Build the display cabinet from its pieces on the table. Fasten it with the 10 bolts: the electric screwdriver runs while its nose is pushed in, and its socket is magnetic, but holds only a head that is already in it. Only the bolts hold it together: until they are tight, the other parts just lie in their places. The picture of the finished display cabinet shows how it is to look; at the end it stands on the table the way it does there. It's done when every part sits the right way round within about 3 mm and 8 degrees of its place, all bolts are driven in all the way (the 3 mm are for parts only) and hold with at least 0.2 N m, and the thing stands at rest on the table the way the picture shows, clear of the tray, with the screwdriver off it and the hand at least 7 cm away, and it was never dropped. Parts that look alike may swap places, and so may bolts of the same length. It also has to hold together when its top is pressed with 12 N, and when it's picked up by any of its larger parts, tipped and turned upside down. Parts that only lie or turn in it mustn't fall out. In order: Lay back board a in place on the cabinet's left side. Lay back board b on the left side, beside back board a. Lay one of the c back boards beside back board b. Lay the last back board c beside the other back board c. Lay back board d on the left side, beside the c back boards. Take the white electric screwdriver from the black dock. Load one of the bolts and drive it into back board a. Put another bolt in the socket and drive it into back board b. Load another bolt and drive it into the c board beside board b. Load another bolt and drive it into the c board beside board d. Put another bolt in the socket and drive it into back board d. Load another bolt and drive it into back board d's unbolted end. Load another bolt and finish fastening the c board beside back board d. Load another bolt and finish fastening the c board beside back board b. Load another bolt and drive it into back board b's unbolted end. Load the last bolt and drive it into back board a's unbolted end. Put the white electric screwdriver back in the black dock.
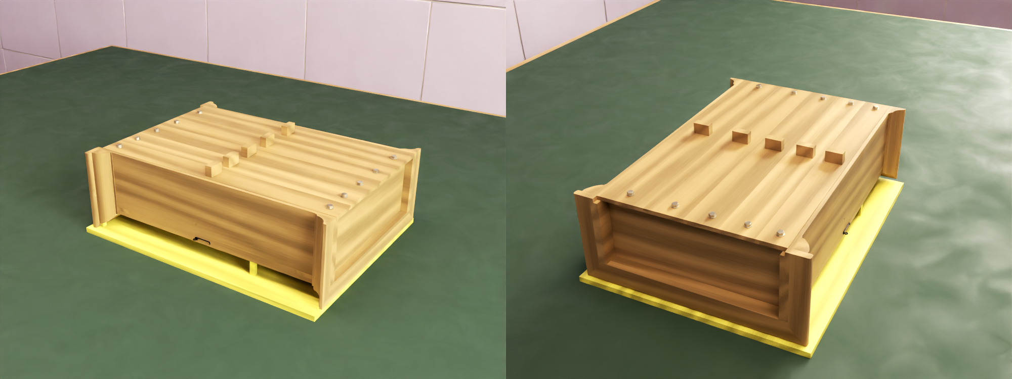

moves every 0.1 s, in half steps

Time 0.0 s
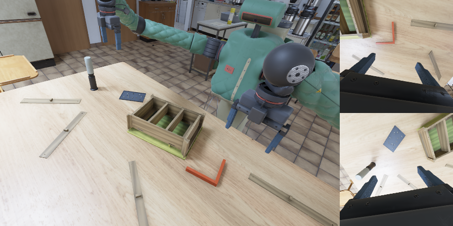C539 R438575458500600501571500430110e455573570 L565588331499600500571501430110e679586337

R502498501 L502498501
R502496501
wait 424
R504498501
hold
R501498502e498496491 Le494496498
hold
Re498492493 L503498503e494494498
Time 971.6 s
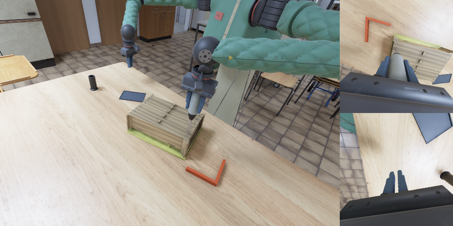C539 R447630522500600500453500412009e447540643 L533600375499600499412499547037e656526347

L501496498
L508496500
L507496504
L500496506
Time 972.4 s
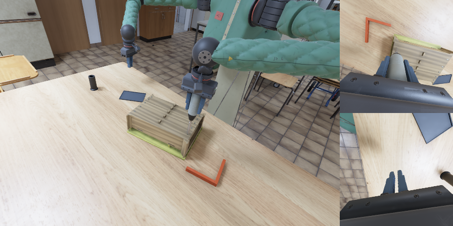C539 R447630522500600500453500412009e447540643 L533600374499600500412499547037e656526347

hold
L501496502
L499496502501500498500
L499496502
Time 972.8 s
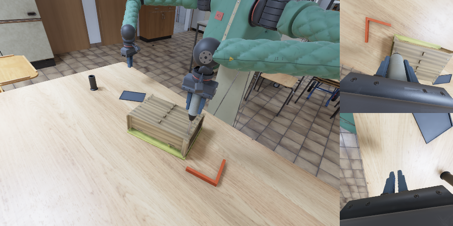C539 R447630522500600500453500412009e447540643 L533601375499600499412499547037e656526347

hold
hold
hold
hold
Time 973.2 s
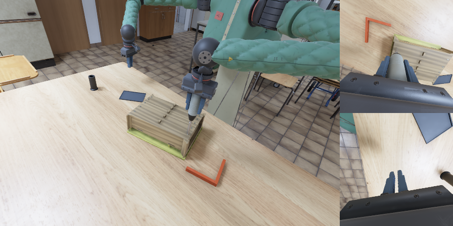C539 R447630522500600500453500412009e447540643 L533601374499600499412500547037e656526347

hold
hold
L501498502
L502502501
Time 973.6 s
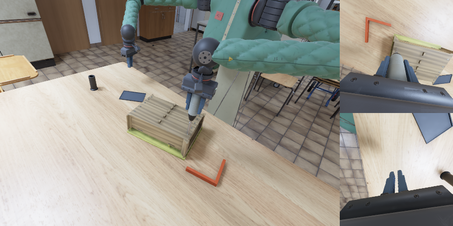C539 R447630522500600500453500412009e447540643 L533601374499600499412500547037e656526347

L502504501
L501502502
L501502502
L501504502
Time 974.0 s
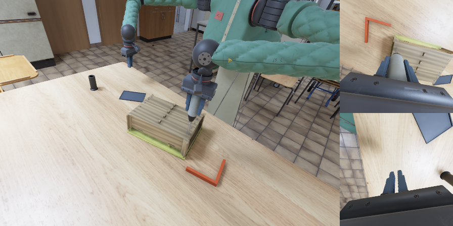C539 R447630522500600500453500412009e447540643 L533602374499600499412500547037e656527347

hold
L502504501
hold
hold
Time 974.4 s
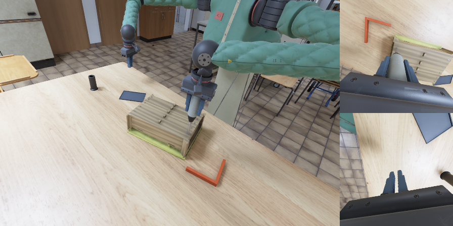C539 R447630522500600500453500412009e447540643 L533602374499600499412500547037e656527347

hold
hold
hold
hold
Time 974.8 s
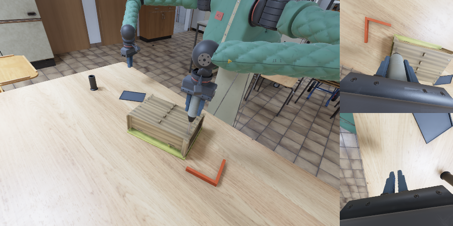C539 R447630522500600500453500412009e447540643 L533602374499600499412500547037e656527347

hold
hold
hold
hold
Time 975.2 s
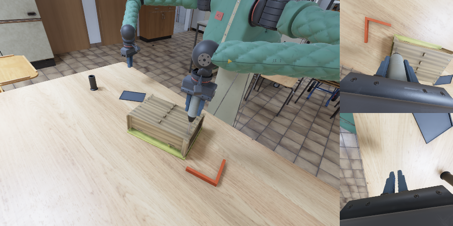C539 R447630522500600500453500412009e447540643 L533602374499600499412500547037e656527347

hold
hold
hold
hold
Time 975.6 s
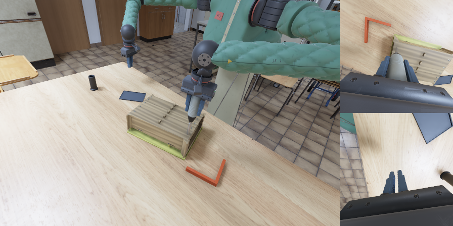C539 R447630522500600500453500412009e447540643 L533602374499600499412500547037e656527347

hold
hold
hold
hold
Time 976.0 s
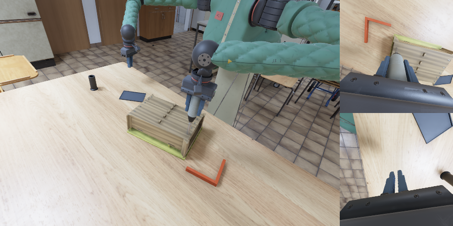C539 R447630522500600500453500412009e447540643 L533602374499600499412500547037e656527347

hold
hold
L501502502
L501504502
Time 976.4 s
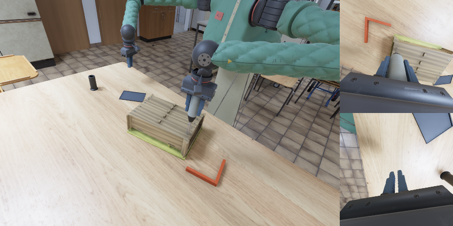C539 R447630522500600500453500412009e447540643 L533602374499600499412500547037e656527347

L501506502
L503506503
L503506503
L503506503
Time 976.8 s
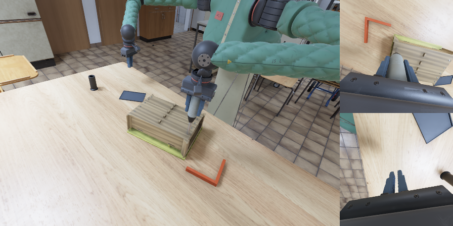C539 R447630522500600500453500412009e447540643 L533603374499600499412500547037e656527347

hold
hold
hold
hold
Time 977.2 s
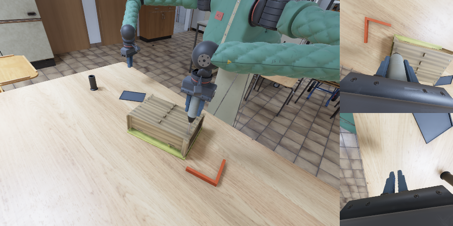C539 R447630522500600500453500412009e447540643 L533603375499600499412500547037e656527347

hold
hold
L503506503
hold
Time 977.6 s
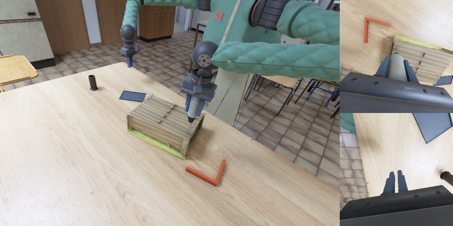C539 R447630522500600500453500412009e447540643 L533603375499600499412500547037e656527347

L503504503
hold
hold
hold
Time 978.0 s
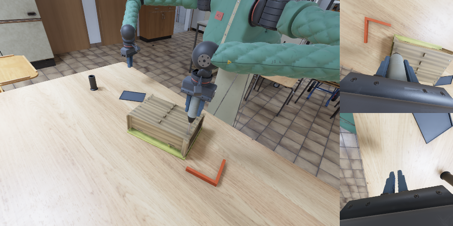C539 R447630522500600500453500412009e447540643 L533603375499600499412500547037e656527347

hold
hold
hold
hold
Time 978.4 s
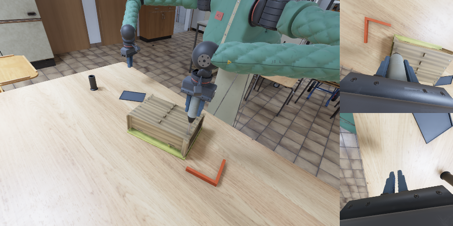C539 R447630522500600500453500412009e447540643 L533603375499600499412500547037e656527347

hold
hold
hold
L503504503
